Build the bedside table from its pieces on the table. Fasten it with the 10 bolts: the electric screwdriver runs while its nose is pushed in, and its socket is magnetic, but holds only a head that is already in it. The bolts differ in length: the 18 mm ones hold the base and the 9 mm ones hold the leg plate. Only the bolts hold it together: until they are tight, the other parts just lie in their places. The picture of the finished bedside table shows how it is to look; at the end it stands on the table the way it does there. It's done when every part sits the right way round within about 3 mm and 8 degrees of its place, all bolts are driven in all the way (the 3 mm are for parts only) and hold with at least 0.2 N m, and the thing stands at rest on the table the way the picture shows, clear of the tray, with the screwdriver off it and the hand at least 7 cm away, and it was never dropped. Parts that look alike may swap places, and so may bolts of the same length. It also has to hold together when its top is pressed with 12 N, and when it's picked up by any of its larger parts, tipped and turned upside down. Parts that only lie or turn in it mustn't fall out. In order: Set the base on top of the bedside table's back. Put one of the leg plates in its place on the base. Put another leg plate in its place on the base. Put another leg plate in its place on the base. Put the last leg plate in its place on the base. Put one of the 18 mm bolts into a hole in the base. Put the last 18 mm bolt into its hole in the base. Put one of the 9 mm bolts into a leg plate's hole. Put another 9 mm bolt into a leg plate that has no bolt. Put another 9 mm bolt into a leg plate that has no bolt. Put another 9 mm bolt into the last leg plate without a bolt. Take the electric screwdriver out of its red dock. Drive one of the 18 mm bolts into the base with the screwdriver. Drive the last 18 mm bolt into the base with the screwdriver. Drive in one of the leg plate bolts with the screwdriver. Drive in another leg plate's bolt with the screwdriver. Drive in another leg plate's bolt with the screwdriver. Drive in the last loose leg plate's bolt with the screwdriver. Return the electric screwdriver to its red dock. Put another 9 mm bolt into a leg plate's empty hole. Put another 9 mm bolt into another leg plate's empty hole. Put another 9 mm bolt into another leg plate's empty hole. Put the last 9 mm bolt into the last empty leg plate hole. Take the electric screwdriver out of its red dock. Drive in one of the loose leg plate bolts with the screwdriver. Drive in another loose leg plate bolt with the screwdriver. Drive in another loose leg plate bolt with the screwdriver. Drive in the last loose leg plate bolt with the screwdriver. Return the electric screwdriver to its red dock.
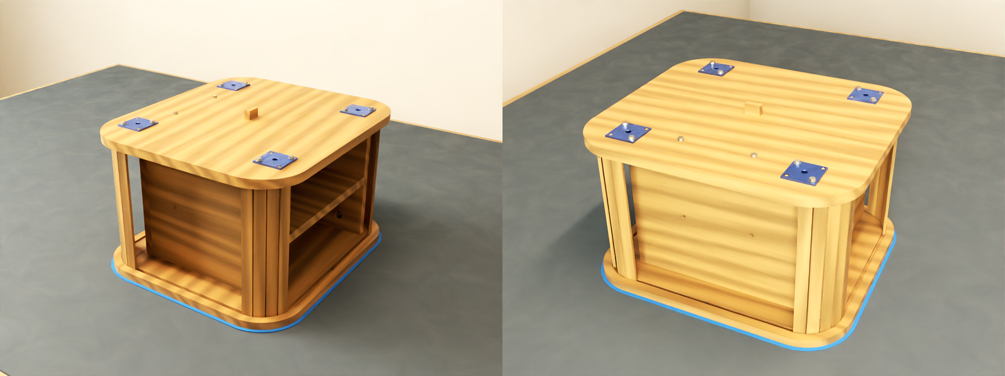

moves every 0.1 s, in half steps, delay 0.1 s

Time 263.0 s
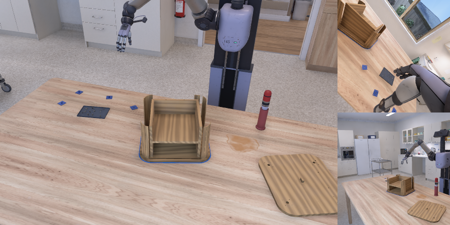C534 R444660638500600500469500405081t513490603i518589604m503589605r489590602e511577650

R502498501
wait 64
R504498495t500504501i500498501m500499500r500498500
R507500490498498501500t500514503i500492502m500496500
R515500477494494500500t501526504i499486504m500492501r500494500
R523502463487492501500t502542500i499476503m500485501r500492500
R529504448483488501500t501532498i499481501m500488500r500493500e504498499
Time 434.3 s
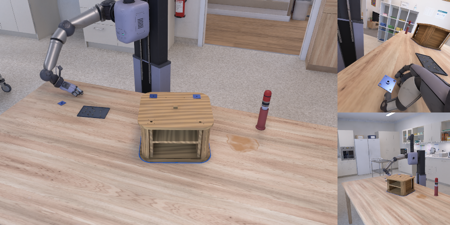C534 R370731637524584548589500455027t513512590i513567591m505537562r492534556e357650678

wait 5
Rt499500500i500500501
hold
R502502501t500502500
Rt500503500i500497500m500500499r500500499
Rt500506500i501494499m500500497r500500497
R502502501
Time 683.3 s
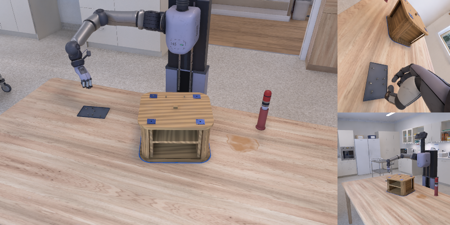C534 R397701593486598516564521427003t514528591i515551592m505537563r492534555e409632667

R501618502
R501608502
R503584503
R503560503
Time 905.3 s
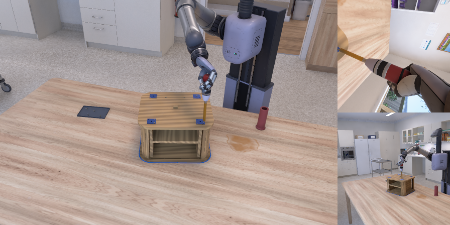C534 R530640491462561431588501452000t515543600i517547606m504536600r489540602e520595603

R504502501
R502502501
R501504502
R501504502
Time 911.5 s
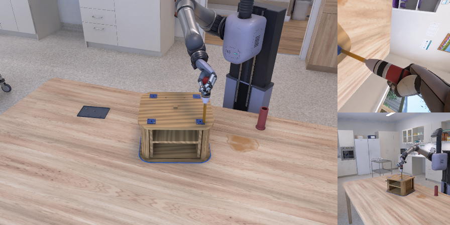C534 R530643491462562431588501452000t515544600i517547606m504536600r489540602e519596603

R502510499
hold
Rt508523484
hold
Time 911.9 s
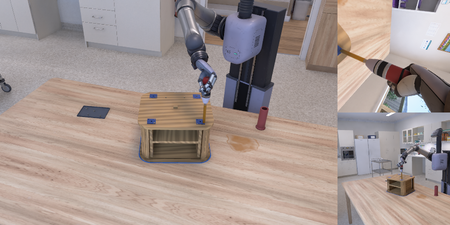C534 R530643491462562431588501452000t515543600i517547606m504536600r489540602e519597602

hold
R502510501
hold
hold
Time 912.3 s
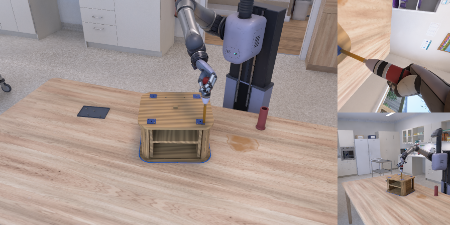C534 R530643491462562431588501452000t515544600i517547606m504536600r489540602e519597603

hold
hold
hold
R501510498
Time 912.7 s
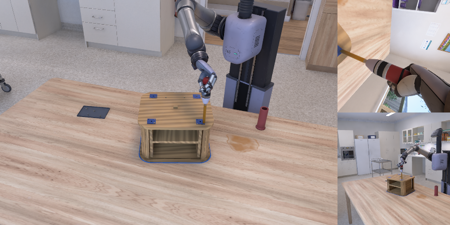C534 R530643491462562431588501452000t515544600i517547606m504536600r489540602e519597603

hold
hold
Rt508523485
hold
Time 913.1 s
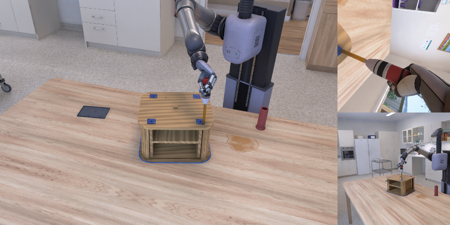C534 R530643491462562431588501452000t515544600i517547606m504536600r489540602e519597602

hold
hold
Rt508523484
R502510501
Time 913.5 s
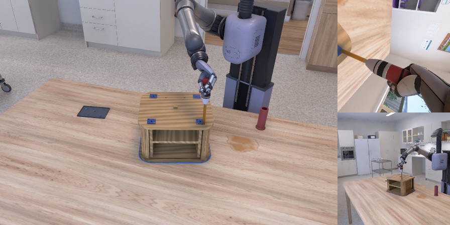C534 R530644491462562431588501452000t515543600i517547606m504536600r489540602e519597602

hold
hold
hold
hold
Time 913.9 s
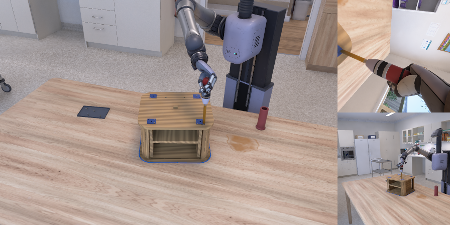C534 R530644491462562431588501452000t515544600i517547606m504536600r489540602e519597602

hold
R502510499
hold
hold
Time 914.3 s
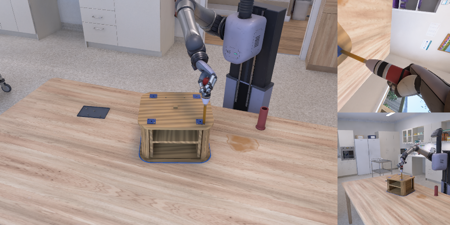C534 R530644491462562431588501453000t515544600i517547606m504536600r489540602e519597602

hold
hold
hold
hold
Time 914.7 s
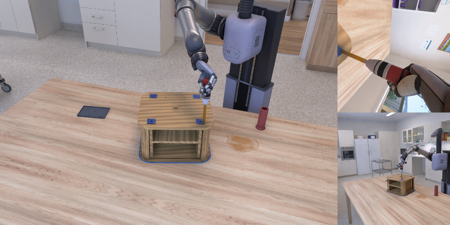C534 R530644491462562431588501452000t515543600i517547606m504536600r489540602e519597602

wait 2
Rt508523485
Ri499470482
R500510500509498496500
R502514501522498489500
R503516503532500484500
R505516505535500481500t508523484
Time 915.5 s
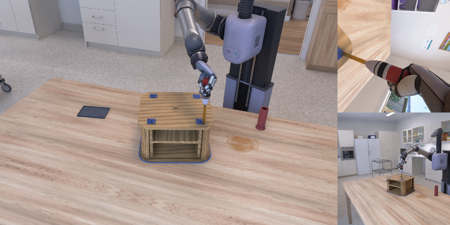C534 R530645491465569436588501453000t515543600i517547606m504536599r489540602e520598601

R505514505529500485500
hold
R503508503502500501500
R502506501490498507500
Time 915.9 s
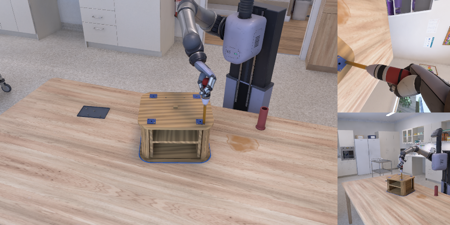C534 R530646492469577444588501452000t515543600i517546606m504536599r489540602e521599599

R500502500482498512500
R501500498477498514500
R501502498482500512500
R501504498
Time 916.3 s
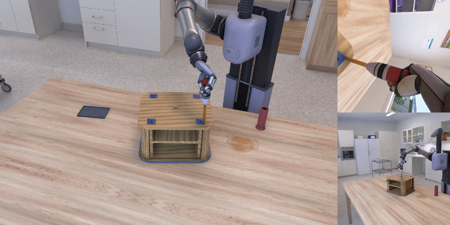C534 R530645491465569436588501453000t515543600i517547606m504536599r489540602e519598601

R501506498495500505500
hold
hold
hold
hold
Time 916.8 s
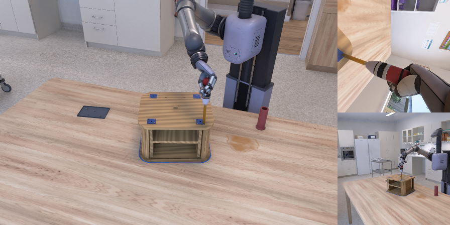C534 R530644491464567435588501452000t515543600i517547606m504536599r489540602e519597601

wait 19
R500504500
R500498500
R500488500
R500478500
R501472513499498502500
R499470541498492501500t508523485
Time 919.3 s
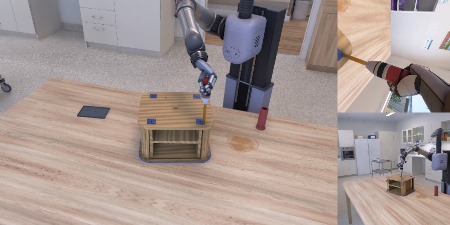C534 R530643491464567435588502453000t516543600i517547606m504536599r489540602e520596602

R501476577500484500500
R503486609500478500500
R502494625500474500500
R502498634500472500500
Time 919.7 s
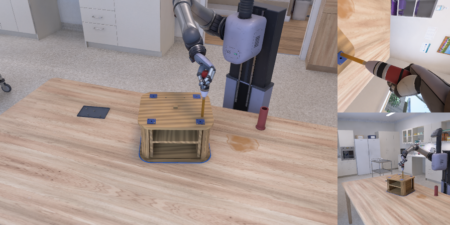C534 R530640502469566432591502460000t516543600i517547606m504536599r489540602e511593615

R503498636502472501500
R507498637502472499500
R508496633502472501500
R509496625502474499500
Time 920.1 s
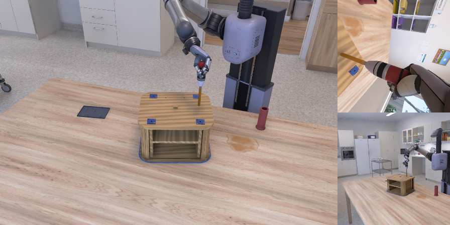C534 R530640523479566428596502473000t516543600i517547606m504536599r489540602e502595633

R505500607502478501500
R505504578502484501500
R503508549
R504506524502494499500
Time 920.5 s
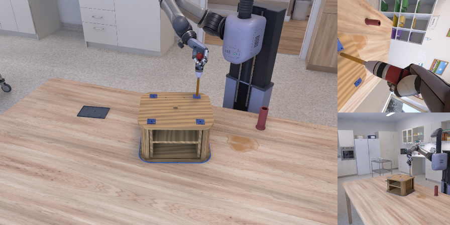C534 R531640539487566426599502484000t516543600i517547606m504536599r489540602e498598646

hold
hold
hold
hold
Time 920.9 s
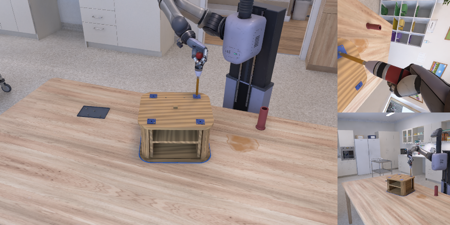C534 R531641541489566426599501486000t516543600i517547606m504536599r489540602e498599647

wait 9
Rt507523484
hold
hold
hold
hold
hold
hold
R506496500t507523485
hold
R509494498
hold
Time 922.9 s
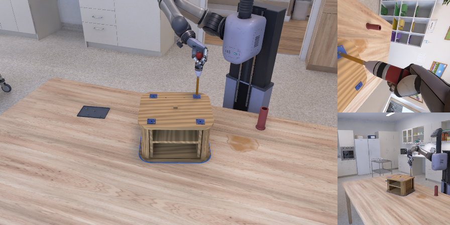C534 R531641541489566426599501486000t515543600i517547606m504536599r489540602e498599647

hold
hold
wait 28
R501500502
R499502504
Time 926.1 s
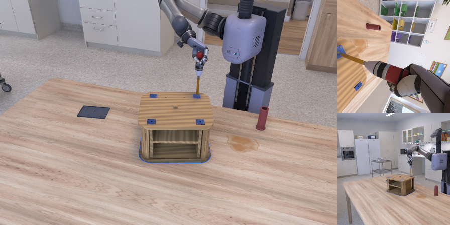C534 R531641541489566426599501486000t515543600i517547606m504536599r489540602e498599646

R498504506
R496504505
R498506506
R501508502
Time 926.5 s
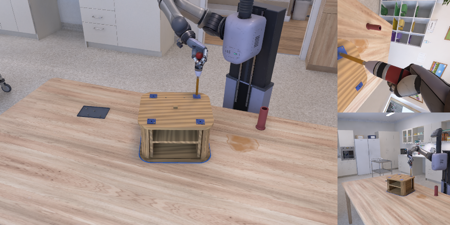C534 R531642542489566426599501486000t515543600i517547606m504536599r489540602e497600647

R504508501
R504506499
R504504499
hold
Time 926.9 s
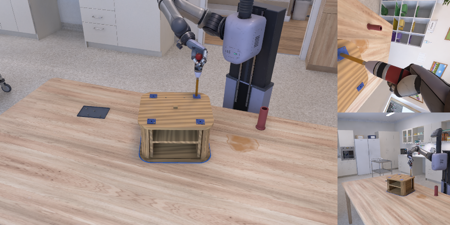C534 R531643542489566426599501486000t515543600i517547606m504536599r489540602e497600647

R502504501
R502506499
R502508499t508523484
R502510499
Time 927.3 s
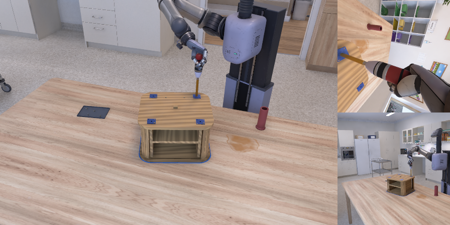C534 R531643542489567426599501486000t515543600i517547606m504536599r489540602e497600647

R502510499
R502512499
R502514499
R502514499
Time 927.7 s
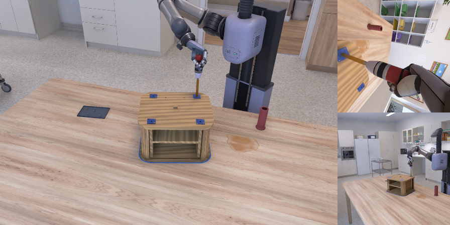C534 R531644542489567426599501486000t515543600i517547606m504536599r489540602e497601647

hold
hold
hold
hold
